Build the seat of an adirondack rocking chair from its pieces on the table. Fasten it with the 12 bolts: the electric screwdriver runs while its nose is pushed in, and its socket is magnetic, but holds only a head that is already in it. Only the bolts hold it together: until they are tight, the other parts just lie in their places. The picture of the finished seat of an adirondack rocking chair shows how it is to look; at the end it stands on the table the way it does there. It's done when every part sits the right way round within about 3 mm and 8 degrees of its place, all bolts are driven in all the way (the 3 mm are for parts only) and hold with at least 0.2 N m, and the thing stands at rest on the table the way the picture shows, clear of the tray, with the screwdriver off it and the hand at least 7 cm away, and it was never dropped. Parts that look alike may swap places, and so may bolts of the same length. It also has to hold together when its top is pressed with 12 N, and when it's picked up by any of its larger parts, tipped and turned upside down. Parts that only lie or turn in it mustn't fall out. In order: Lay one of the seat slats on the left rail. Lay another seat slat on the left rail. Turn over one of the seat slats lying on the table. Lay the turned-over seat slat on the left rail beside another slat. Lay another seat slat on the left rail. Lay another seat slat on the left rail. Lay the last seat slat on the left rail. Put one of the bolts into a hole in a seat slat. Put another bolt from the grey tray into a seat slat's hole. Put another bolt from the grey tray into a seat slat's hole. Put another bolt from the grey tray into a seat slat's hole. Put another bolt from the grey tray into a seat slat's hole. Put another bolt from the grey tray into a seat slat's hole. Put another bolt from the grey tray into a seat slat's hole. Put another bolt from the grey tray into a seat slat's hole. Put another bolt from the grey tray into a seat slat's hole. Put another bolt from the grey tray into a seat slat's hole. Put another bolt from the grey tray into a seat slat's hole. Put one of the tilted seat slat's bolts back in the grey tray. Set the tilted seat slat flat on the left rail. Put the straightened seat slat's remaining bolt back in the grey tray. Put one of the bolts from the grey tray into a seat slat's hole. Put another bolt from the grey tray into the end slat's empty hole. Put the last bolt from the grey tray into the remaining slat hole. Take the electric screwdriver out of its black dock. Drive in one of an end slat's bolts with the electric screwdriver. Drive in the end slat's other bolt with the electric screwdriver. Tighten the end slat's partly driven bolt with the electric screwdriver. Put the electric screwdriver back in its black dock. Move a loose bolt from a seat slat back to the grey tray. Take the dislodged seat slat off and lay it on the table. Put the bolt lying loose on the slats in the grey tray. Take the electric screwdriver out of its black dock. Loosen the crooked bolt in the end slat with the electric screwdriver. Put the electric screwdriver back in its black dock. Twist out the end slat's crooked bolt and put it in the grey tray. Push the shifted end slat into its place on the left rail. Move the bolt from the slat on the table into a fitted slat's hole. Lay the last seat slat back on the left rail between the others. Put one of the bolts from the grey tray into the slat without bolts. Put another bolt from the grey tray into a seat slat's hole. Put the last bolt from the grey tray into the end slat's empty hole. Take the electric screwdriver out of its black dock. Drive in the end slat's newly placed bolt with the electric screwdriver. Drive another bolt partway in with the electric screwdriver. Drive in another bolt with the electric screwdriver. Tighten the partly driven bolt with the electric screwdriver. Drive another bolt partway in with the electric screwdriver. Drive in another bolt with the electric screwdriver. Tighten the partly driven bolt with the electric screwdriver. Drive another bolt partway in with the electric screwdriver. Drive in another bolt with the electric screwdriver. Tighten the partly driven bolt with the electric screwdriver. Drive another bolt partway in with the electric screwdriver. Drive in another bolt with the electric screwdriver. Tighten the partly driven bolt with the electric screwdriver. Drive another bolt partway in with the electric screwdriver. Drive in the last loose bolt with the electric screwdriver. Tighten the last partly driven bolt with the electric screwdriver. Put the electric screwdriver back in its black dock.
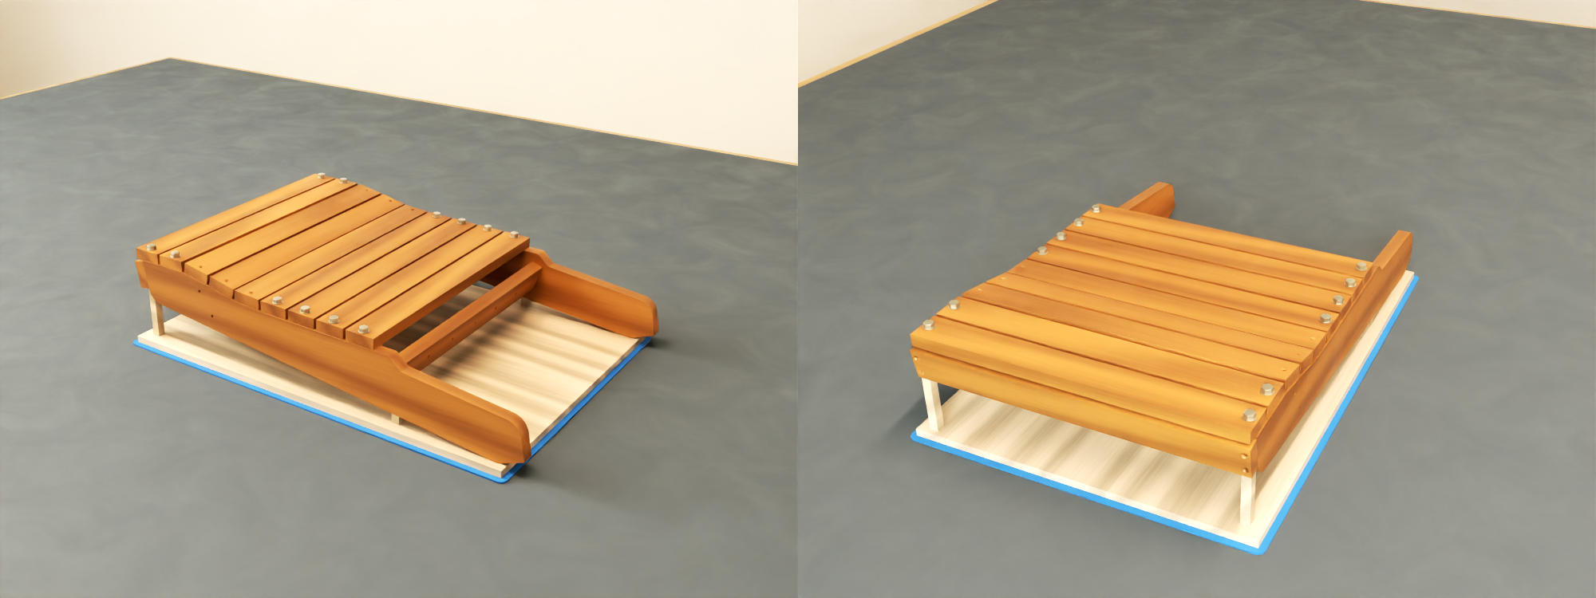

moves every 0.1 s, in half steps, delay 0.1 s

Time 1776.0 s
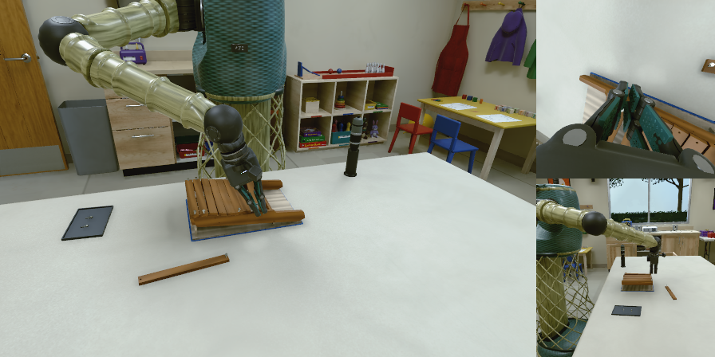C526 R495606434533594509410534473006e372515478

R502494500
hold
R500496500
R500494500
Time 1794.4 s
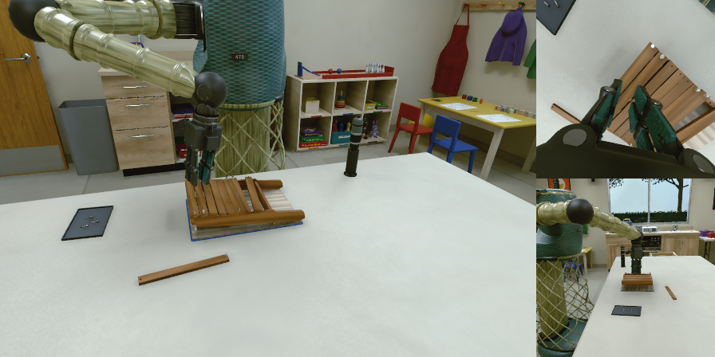C526 R456596454482598496578517561023e355502484

R579502515499534486500
R579502513499532486500e537528488
R579498511499532486500
R579504515501532486500e541528489
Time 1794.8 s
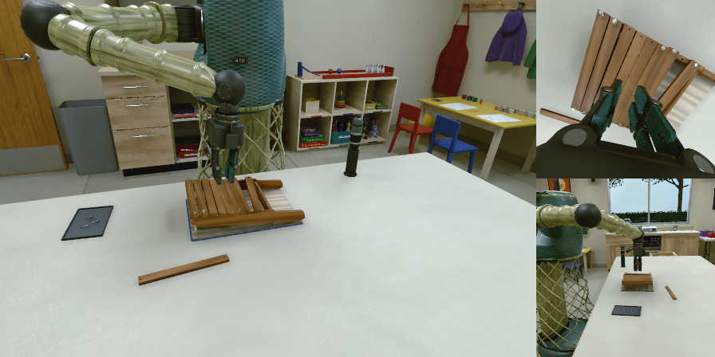C526 R473596456491600498592509539023e364507480

R575514513501528488500e544530491
R565540512502518492500
R543550507e536538500
R518546505500502498500
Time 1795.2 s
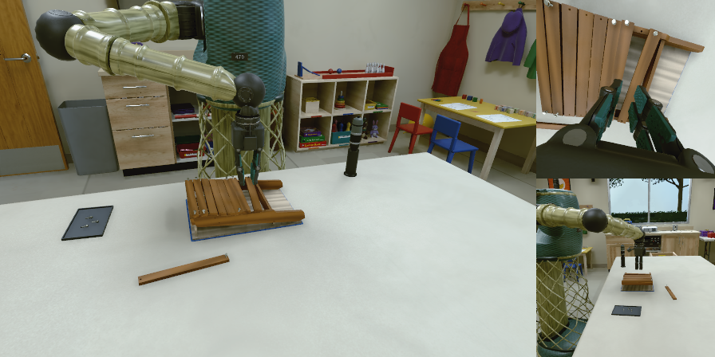C526 R489599459499600500598501520023e373513476

R502528500
hold
hold
hold
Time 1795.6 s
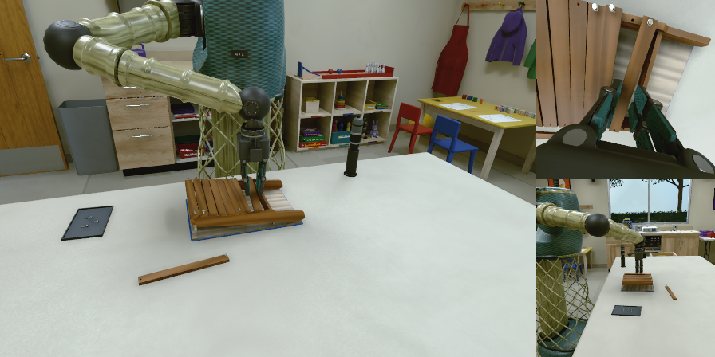C526 R491606460500600500598500519023e376517476

R500500502
hold
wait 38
R502502500
R502506500
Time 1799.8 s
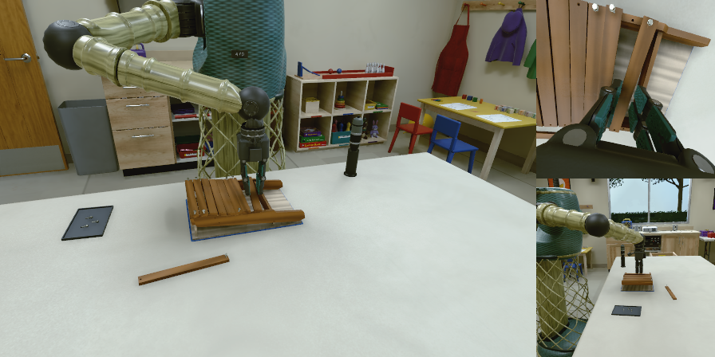C526 R491606460500600500598500519023e375517476

R502508502
R500508502
R500506500
R500504500
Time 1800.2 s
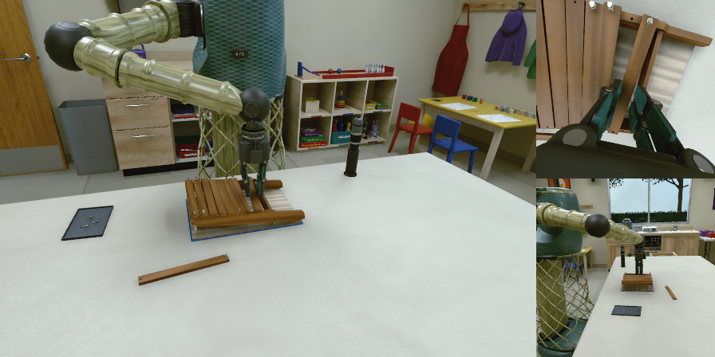C526 R491607460500600500598500519023e376518476

R500504500
R500504500
R500504500
hold
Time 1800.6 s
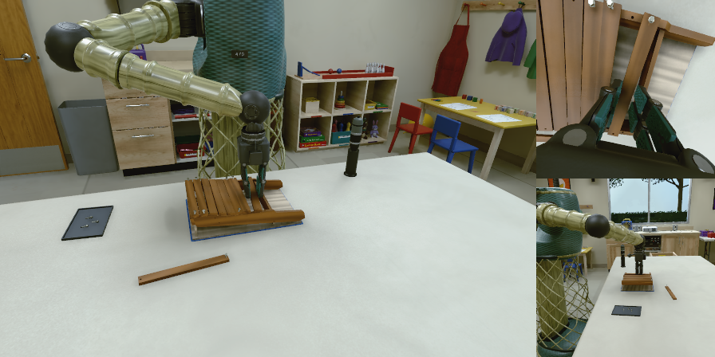C526 R491608460500600500598500519023e376518476

R500504500
R500504500
R500504500
hold
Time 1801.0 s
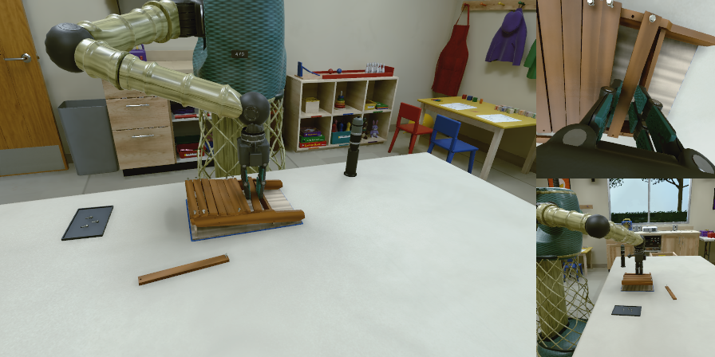C526 R491609460500600500598500519023e376519476

R500502500
hold
hold
hold
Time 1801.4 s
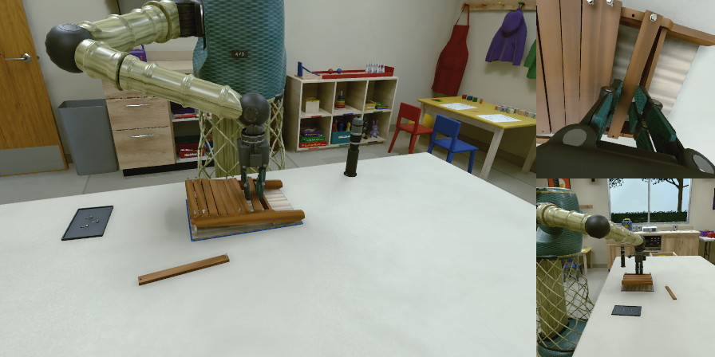C526 R491610460500600500598500519023e376519476

hold
hold
R502500502500500500477
hold
R500500500
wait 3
